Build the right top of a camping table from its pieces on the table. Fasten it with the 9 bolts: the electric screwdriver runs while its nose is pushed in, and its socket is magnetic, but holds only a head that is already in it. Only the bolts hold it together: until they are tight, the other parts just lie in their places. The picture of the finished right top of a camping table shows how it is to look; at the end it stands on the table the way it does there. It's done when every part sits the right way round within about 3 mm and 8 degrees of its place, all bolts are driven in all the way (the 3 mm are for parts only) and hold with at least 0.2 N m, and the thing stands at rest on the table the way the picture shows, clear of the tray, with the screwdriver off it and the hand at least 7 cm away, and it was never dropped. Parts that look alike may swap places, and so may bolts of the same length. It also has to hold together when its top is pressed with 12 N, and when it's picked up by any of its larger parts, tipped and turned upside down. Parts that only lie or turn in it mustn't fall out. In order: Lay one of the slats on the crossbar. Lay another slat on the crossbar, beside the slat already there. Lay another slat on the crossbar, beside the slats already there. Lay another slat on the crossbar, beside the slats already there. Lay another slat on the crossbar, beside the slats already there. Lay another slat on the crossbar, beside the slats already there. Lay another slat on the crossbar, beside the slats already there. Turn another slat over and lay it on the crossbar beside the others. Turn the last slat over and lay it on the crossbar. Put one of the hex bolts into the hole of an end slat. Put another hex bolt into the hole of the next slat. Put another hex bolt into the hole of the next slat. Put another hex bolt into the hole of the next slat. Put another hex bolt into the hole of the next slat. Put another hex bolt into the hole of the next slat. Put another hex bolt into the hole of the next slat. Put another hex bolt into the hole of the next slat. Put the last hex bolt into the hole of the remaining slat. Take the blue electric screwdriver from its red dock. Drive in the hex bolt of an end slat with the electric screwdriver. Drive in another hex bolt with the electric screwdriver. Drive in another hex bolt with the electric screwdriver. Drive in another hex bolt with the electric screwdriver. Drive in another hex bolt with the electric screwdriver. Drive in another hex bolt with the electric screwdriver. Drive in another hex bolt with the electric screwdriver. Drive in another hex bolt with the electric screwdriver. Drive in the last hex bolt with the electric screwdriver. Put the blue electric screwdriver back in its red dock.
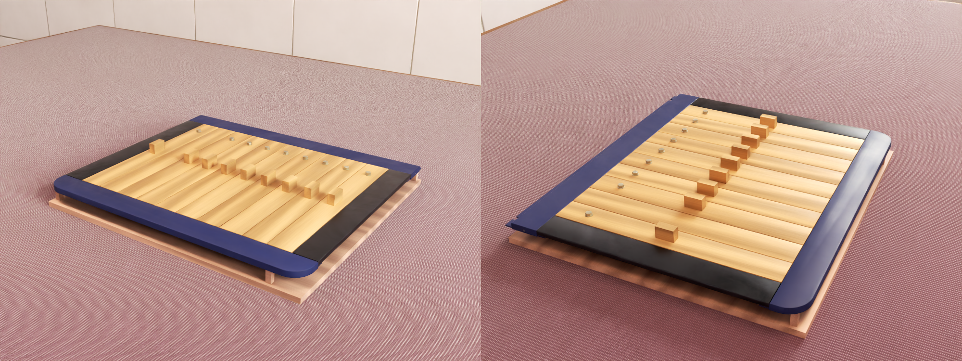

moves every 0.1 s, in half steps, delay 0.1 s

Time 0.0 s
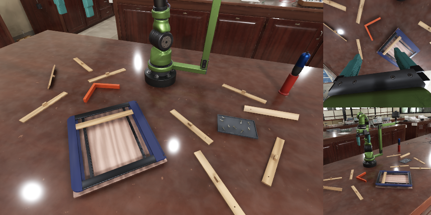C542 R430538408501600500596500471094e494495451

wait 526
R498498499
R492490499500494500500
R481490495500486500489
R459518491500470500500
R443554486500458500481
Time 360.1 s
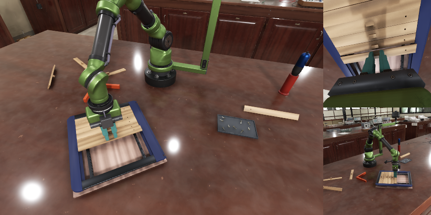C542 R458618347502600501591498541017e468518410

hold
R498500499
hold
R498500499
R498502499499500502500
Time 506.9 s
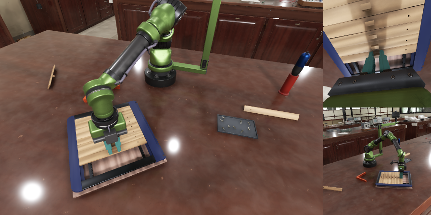C542 R463620334501600500591499540017e506530390

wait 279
R500500500500500500515
R500500500500500500510
hold
hold
R500496500
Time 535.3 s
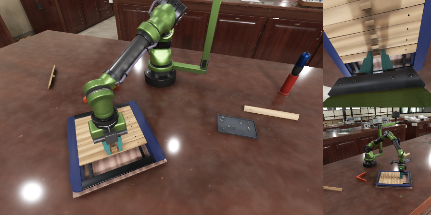C542 R463620334500600500591499541032e506530390

R499478502
R496456505501502498500
R485436522501514496500
R471432545502530494500e496464528
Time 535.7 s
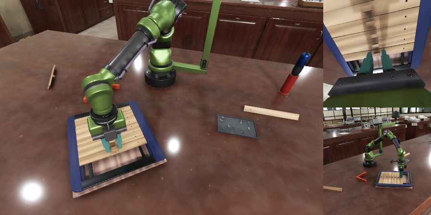C542 R463615335501600500592499540027e506528392

R458446568503544492500
R451466580502554490503
R449482588502560488500
R448490590500562487500
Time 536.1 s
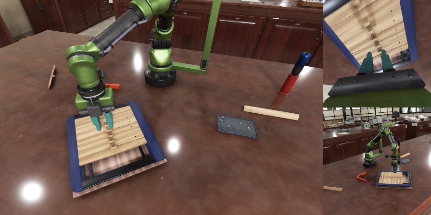C542 R455604347506600500599494512027e504520398

R449496588500562487500e476482519
R447498587499560487503
R443502586496560488495
R439502584495562490500
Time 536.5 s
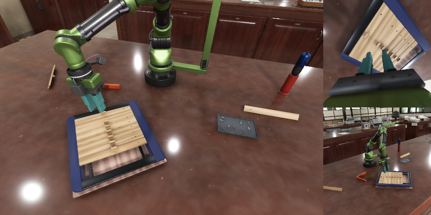C542 R444603366515599495593484467030e498515403

R439502586495562492500e464496510
R438500588493560491496
R440500587490560492500
R441498585490562492500
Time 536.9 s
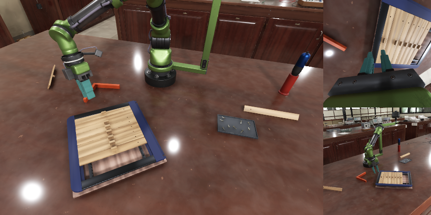C542 R431603384517597482568475431024e490513406

R437498585491562495500e456504509
R432498586491562495500
R429498583489562496500
R428496580488562498503
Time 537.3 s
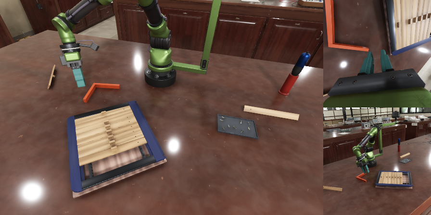C542 R417602402511594469529467410024e480513409

R426500579487560500500e445518510
R423502582489560502500
R423500582488562504496
R424498581490562505495
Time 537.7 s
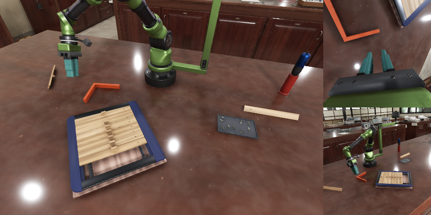C542 R402602420495591458487458410027e467517412

R421500582490562505500e446534508
R418502585491562507504
R416502584490562509500
R416502582492562510500
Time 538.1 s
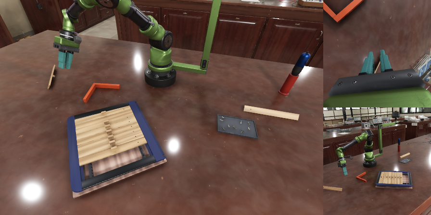C542 R385602437473587459451451428021e456523415

R416504582492562510500e452552502
R422510580494560511500
R431526573496554511500
R444540558498542510500
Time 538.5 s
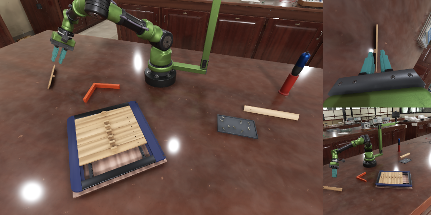C542 R367603455451582471428443459021e445534417

R467544533500524506500
R488540509
R498524499500502500500
hold
